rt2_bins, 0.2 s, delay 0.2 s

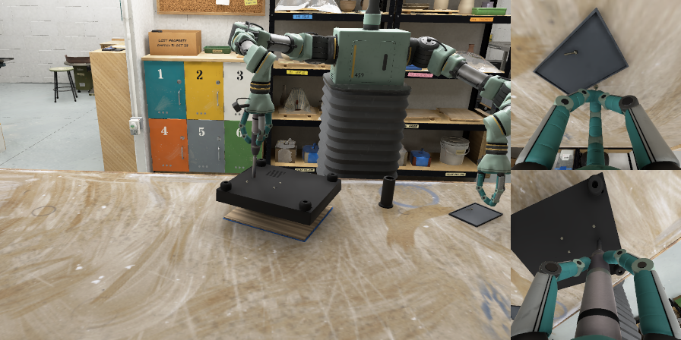R 546 -422 231, 3 -3 -100, -97 -24 -2, 24, tips 0 -16 145, 24 6 145, -11 14 145. L 584 316 60, 28 -1 -96, -46 88 -14, 0, tips 0 4 145, 4 -2 145, -5 -4 147. Base. Camera 1805 -383 641, -93 -3 -38, -4 100 1

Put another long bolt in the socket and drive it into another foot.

0 128 128 128 128 128 128 205 128 122 130 136 132 130 121 133 131 128 128 128 128 128 128 168 128 128 128 128 128 128 128 128 128 128 128 128
